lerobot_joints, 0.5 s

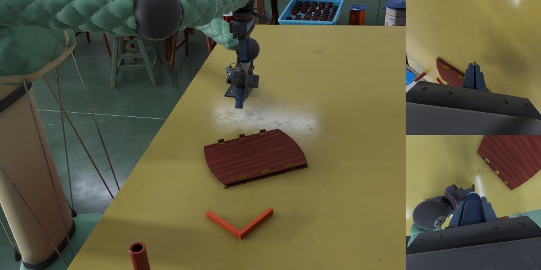R joints 86 2 -100 85 -94 80 -94, 716 262 1034, 0 0 -100, -4 -100 0, 36. L joints 35 55 -58 98 91 -64 -23, 681 283 820, -7 -55 -83, 75 52 -41, 2. Torso joints 833. Camera 1040 -1171 1655, -28 80 -54, 96 28 -9
{"right_j1.pos": 86.2, "right_j2.pos": 2.3, "right_j3.pos": -99.8, "right_j4.pos": 85.0, "right_j5.pos": -93.6, "right_j6.pos": 79.9, "right_j7.pos": -94.1, "right_grip.pos": 32, "left_j1.pos": 35.0, "left_j2.pos": 54.5, "left_j3.pos": -57.8, "left_j4.pos": 98.0, "left_j5.pos": 90.6, "left_j6.pos": -64.0, "left_j7.pos": -22.7, "left_grip.pos": 2, "t1.pos": 832.5}

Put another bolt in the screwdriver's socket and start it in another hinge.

{"right_j1.pos": 85.6, "right_j2.pos": 0.4, "right_j3.pos": -100.0, "right_j4.pos": 84.8, "right_j5.pos": -94.1, "right_j6.pos": 79.3, "right_j7.pos": -94.6, "right_grip.pos": 0, "left_j1.pos": 31.5, "left_j2.pos": 54.5, "left_j3.pos": -53.6, "left_j4.pos": 93.0, "left_j5.pos": 107.9, "left_j6.pos": -62.4, "left_j7.pos": 14.2, "left_grip.pos": 0, "t1.pos": 832.6}
